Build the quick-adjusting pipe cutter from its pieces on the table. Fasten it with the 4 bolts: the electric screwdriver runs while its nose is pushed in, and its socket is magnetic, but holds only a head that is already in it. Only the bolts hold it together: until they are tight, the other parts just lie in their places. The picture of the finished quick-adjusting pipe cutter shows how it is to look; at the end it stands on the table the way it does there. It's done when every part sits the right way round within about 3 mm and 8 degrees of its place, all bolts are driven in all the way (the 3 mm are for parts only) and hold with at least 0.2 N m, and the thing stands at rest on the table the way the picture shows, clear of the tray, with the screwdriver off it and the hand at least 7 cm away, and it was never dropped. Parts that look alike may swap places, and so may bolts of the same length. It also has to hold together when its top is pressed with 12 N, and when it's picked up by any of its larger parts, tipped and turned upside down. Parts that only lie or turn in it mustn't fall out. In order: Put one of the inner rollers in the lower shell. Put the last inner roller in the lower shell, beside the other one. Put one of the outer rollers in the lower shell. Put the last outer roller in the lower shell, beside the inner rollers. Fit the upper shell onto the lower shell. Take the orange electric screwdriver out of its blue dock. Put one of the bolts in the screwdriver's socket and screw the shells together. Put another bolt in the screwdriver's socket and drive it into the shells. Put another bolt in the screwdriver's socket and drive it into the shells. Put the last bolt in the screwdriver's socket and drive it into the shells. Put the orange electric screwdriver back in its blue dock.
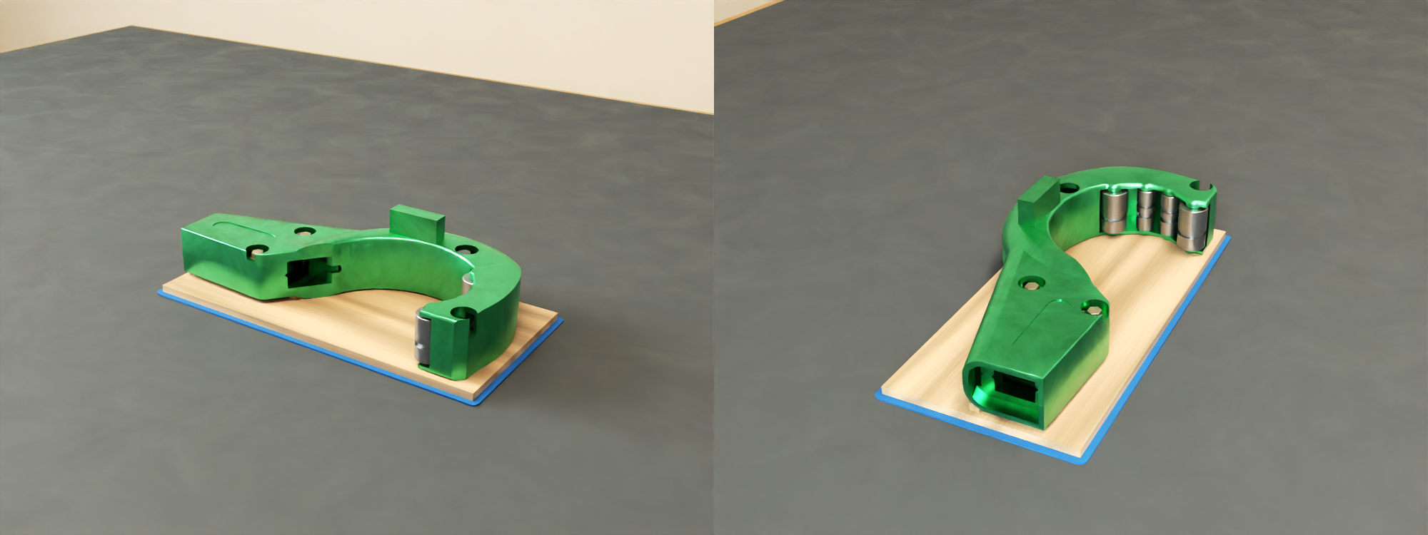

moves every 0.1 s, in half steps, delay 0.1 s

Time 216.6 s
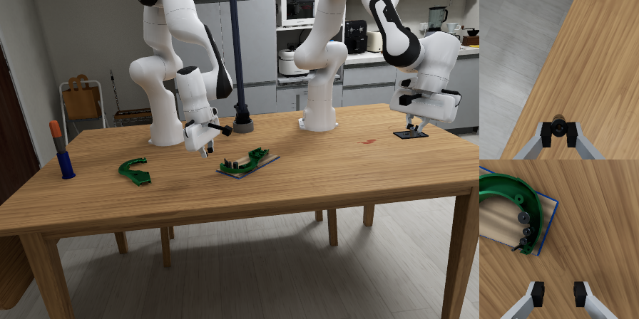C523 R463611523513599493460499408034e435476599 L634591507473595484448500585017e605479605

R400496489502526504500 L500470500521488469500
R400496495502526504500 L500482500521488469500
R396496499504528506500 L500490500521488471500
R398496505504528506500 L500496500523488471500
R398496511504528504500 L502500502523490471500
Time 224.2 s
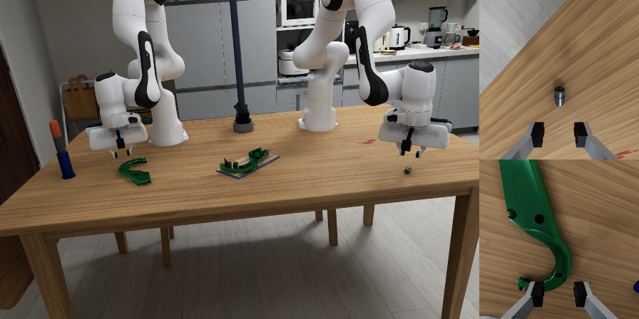C523 R387615543500600499408500462034e412471602 L635617509500600501418500558035e606488592

L504492502467498523500
L502492504467498523500
L502492502467500523500
L502494502469500523500
L502500502471500521500
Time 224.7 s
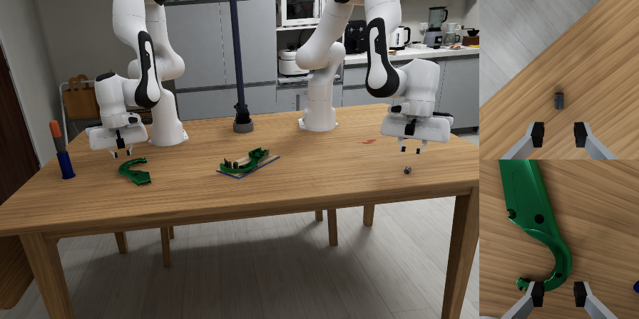C523 R387615543500600499408500462034e412471602 L636615510481594473418500557035e620487600

L502506502473500519500
L500518502479500517500
L500530502486500514500
L500532500492500508500
L500526500
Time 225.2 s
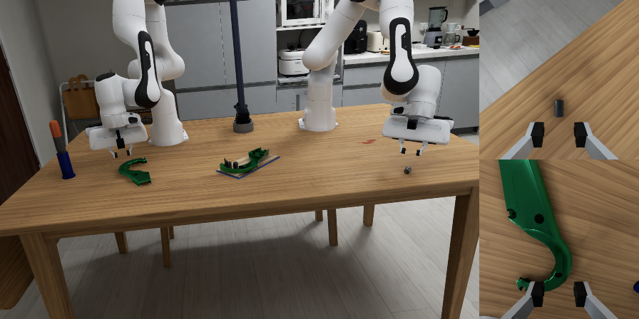C523 R387615543500600499408500462034e412471602 L636619511469584456418500557035e635494605

L500512498
L500506498
hold
L498500500
hold
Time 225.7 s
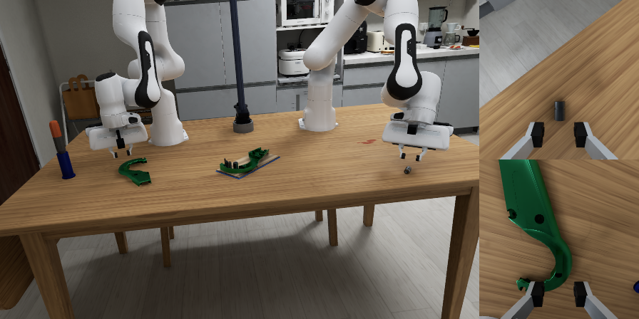C523 R387615543500600499408500462034e412471602 L636622511469584455418500557035e637496604

hold
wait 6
L500506498
L498514498
L496526498
L496534500
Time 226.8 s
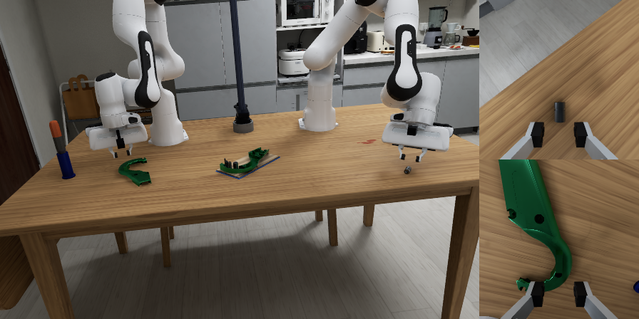C523 R387615543500600499408500462034e412471602 L636623510469584455418500557035e638498603

L498532502
L500522500
L502512498
L500508498
L500504498
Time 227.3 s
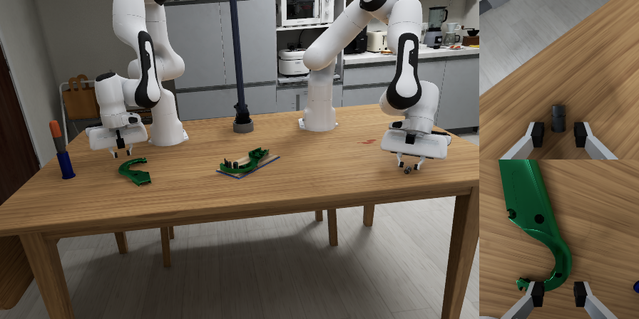C523 R387615543500600499408500462034e412471602 L635630510468584455418499557035e641502601

hold
L500502502
L500502502500500500465
hold
hold
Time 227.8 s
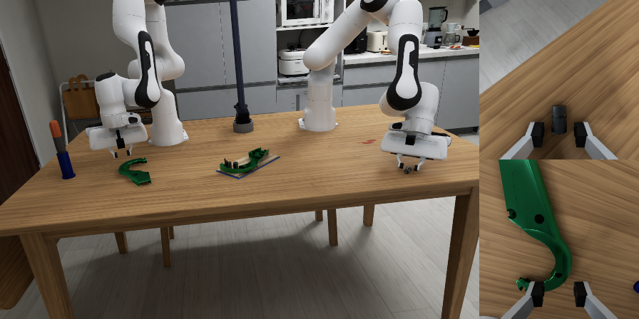C523 R387615543500600499408500462034e412471602 L636630510469584455418500557035e642503601

hold
hold
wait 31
L500492498
L500482498
L496462500500502498500
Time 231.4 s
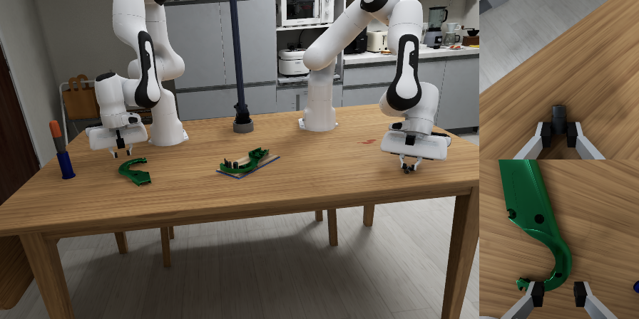C523 R387615543500600499408500462034e412471602 L635629510469584455418500557017e641502602

L488448504502506498500
L464450509508512494500
L435468516516522489500
L419482517519528483500
L417490519519528481500
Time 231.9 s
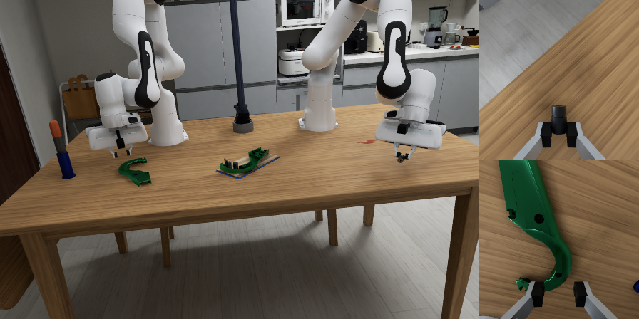C523 R387615543500600499408500462034e412471602 L625619512469589465425500567017e624489601

L415494519519528481500
L413496517517528481500
R500500500 L411494517517528481500
L411492517515528478500
L413490517513528478500
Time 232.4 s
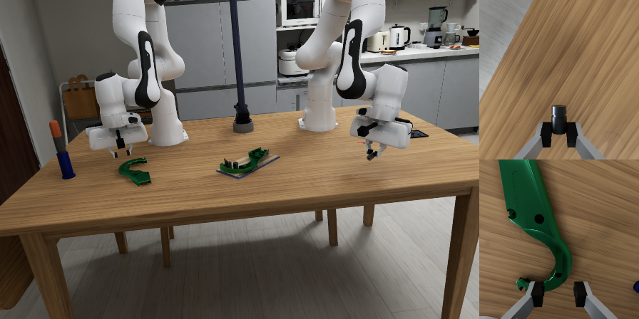C523 R387615543500600499408500462034e412471602 L603618517479597487445499583017e604483599

L413492519513528478500
L413492517511530476500
L413494515511530476500
L415494517509528476500
L417494517507528476500
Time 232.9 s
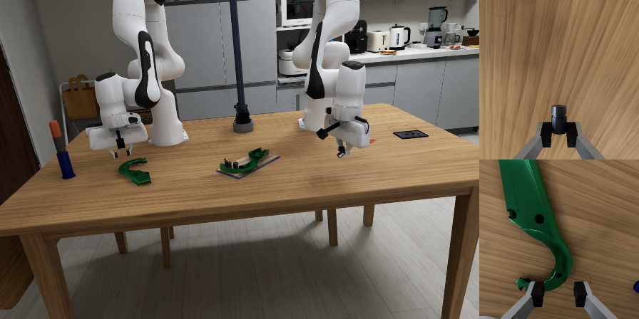C523 R387615543500600499408500462034e412471602 L580616522499600500469499595017e588480600

L417492515505528476500
L420492513505528476500
L416492513505528476500
L412492513503528476500
L411492515501528474500
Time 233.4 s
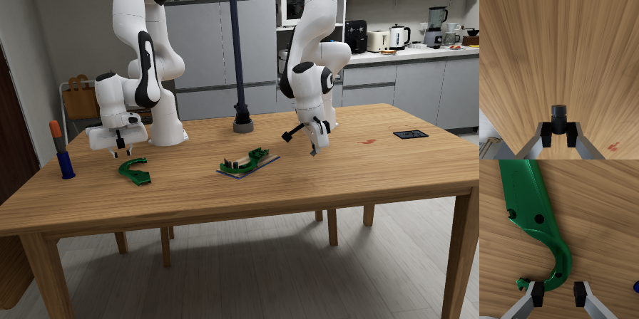C523 R387615543500600499408500462034e412471602 L557614526521598502494499600017e577481601

L413492515499528474500
L417490515499530476500
L419490515497530476500
L417492515495528476500
L414494513493528476500
